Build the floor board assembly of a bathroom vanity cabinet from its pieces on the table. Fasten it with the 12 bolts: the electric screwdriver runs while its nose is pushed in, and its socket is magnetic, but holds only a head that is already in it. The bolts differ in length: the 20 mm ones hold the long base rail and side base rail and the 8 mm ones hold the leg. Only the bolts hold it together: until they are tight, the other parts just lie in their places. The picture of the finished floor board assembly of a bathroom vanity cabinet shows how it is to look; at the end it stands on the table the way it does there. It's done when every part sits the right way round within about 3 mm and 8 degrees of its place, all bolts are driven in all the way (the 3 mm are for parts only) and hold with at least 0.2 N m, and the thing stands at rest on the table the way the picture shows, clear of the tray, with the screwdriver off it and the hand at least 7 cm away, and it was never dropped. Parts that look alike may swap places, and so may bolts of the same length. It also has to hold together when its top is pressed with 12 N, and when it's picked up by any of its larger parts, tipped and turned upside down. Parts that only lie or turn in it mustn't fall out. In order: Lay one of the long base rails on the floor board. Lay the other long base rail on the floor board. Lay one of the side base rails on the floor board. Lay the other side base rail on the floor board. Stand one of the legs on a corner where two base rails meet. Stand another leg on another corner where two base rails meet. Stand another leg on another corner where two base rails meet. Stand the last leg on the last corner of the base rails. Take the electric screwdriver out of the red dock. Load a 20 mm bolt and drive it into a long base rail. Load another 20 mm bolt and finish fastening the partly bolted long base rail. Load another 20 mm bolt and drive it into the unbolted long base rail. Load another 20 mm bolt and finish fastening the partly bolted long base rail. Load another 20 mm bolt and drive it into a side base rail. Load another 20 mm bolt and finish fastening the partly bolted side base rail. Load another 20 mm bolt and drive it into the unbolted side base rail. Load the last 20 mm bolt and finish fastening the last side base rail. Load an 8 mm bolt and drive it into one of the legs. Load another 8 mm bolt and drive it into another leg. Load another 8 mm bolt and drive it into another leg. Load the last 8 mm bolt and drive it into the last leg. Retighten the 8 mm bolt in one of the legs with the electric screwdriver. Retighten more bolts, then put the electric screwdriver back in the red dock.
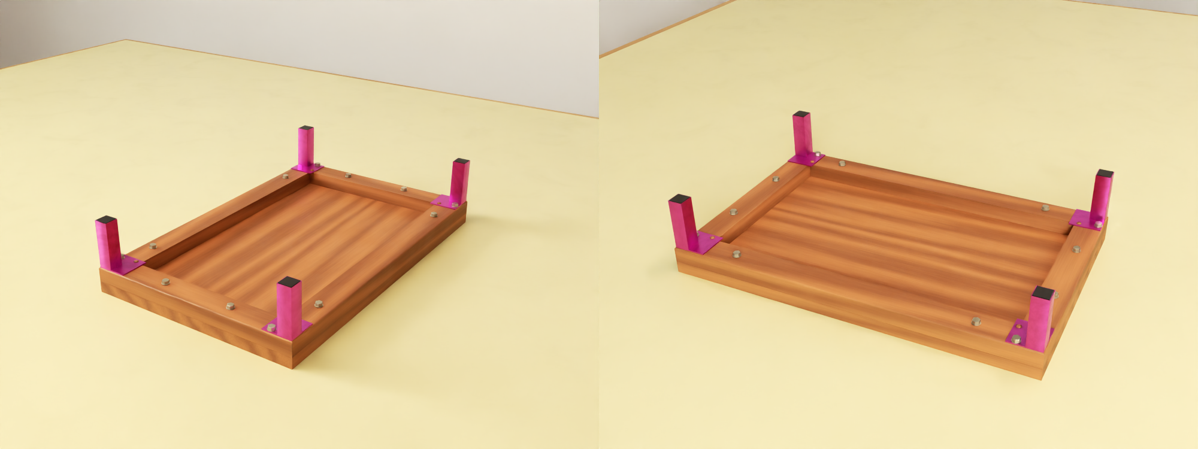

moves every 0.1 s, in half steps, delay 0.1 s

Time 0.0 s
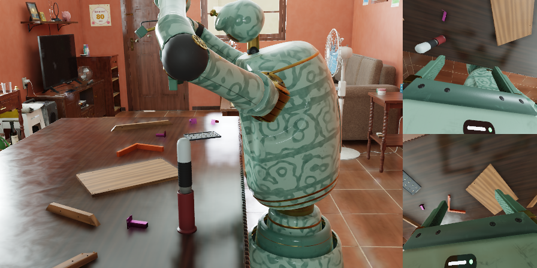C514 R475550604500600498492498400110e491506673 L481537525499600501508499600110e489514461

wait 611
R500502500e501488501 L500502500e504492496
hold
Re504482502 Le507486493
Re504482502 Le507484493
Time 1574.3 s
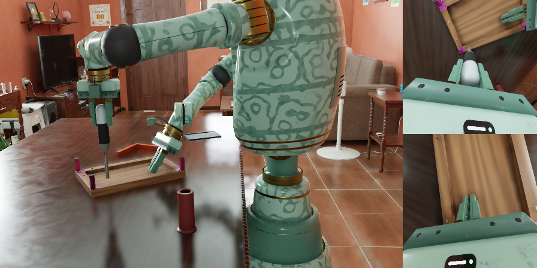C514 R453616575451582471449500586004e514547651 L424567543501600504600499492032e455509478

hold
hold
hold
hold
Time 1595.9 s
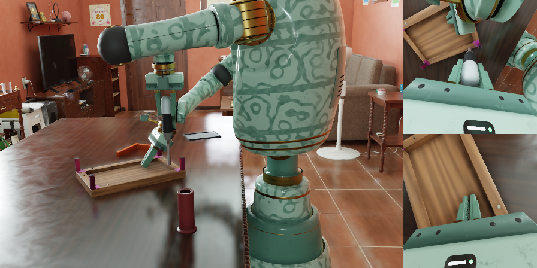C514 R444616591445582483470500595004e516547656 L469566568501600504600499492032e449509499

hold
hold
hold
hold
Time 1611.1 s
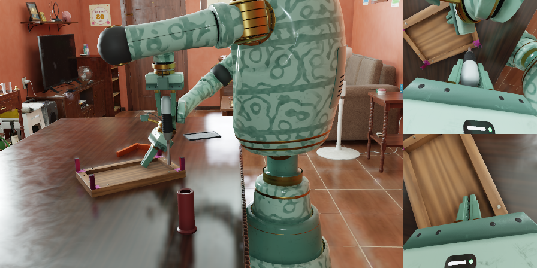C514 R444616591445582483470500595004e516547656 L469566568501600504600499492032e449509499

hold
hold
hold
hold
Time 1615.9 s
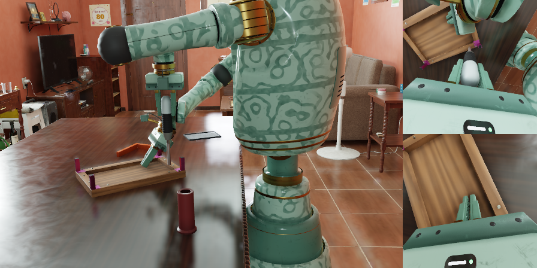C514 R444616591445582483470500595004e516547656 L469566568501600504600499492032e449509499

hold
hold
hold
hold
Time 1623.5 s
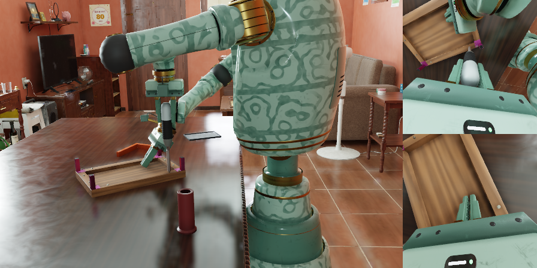C514 R444616591445582483470500595004e516547656 L468571567501600504600499492032e450514497

hold
hold
L500502500
L500506500
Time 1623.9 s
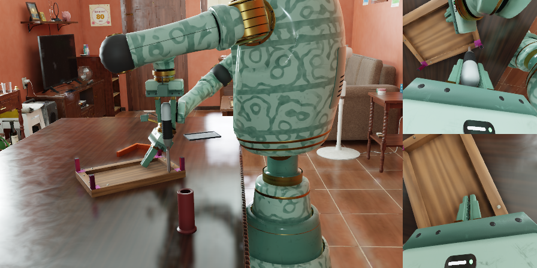C514 R444616591445582483470500595004e516547656 L468571567501600504600499492032e450514497

L501508501
L501508501
L501512499
L501508499
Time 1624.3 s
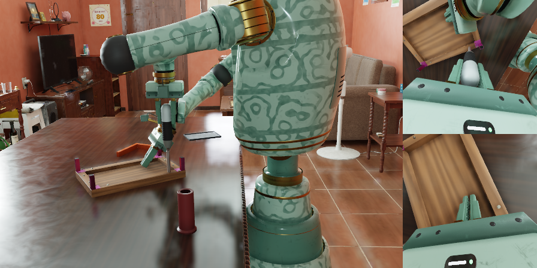C514 R444616591445582483470500595004e516547656 L468573567501600504600499492032e450515498

hold
L500506500
L500508500
hold
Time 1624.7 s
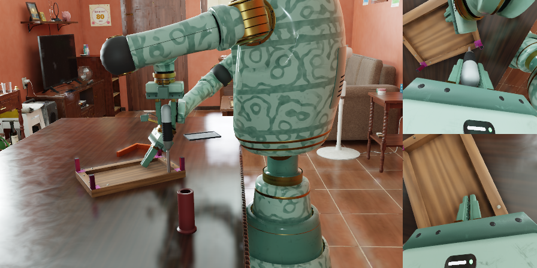C514 R444616591445582483470500595004e516547656 L468573567501600504600499492032e450515497

hold
hold
hold
L501508499
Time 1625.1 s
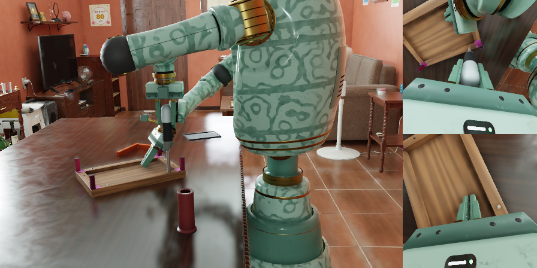C514 R444616591445582483470500595004e516547656 L468573567501600504600499492032e450515497

hold
hold
hold
hold
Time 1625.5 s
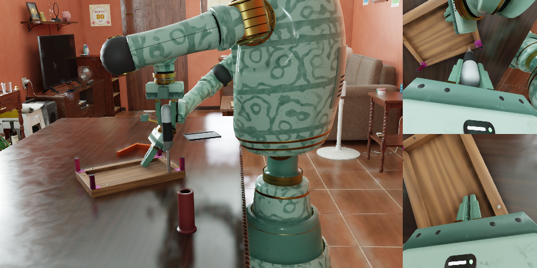C514 R444616591445582483470500595004e516547656 L468573567501600504600499492032e450515497

hold
hold
Le493462507
hold
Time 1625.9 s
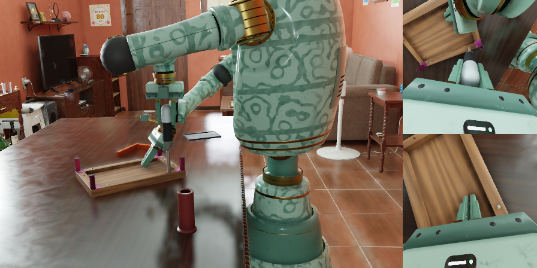C514 R444616591445582483470500595004e516547656 L468573567501600504600499492032e450515497

L500510500
hold
hold
hold
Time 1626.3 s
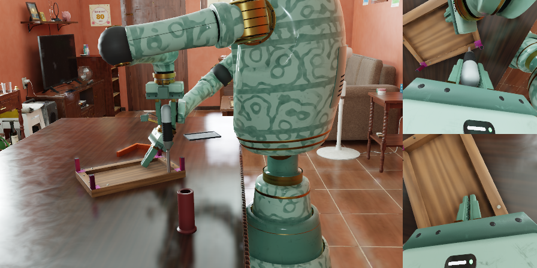C514 R444616591445582483470500595004e516546656 L468573567501600504600499492032e449510498

L501508499
hold
hold
hold
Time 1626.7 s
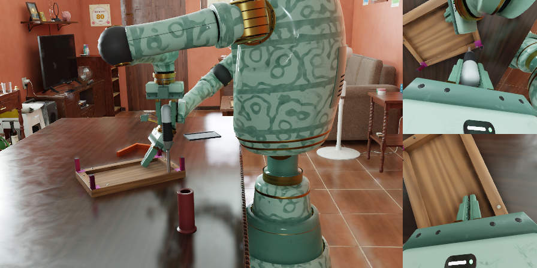C514 R444616591445582483470500595004e516546656 L468573567501600504600499492032e449510498

hold
hold
hold
hold
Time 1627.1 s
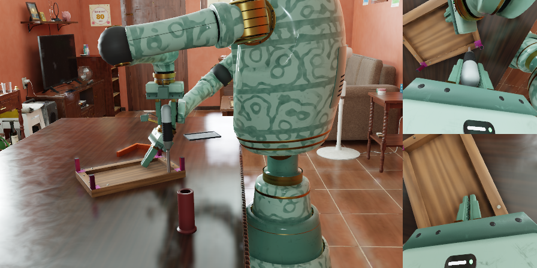C514 R444616591445582483470500595004e516546656 L468573567501600504600499492032e449510498

hold
hold
hold
hold
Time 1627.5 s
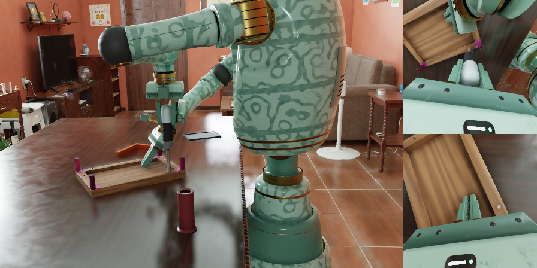C514 R444616591445582483470500595004e516546656 L468573567501600504600499492032e449510498

L500510500
hold
hold
hold
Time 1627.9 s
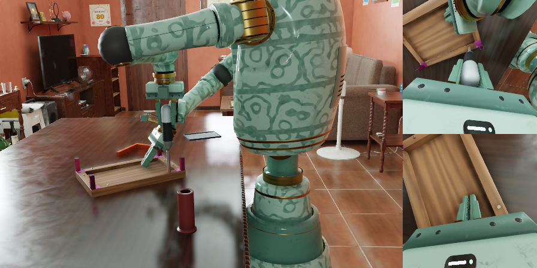C514 R444616591445582483470500595004e516546656 L468573567501600504600499492032e449510498

L501508499
hold
hold
hold
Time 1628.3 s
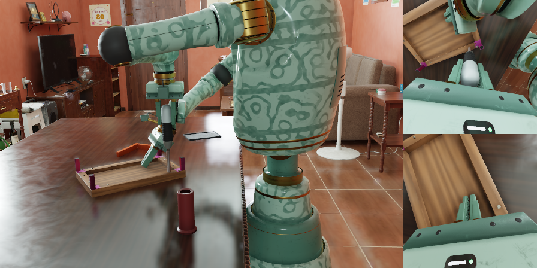C514 R444616591445582483470500595004e516546656 L468573567501600504600499492032e449510498

hold
hold
hold
L500492500
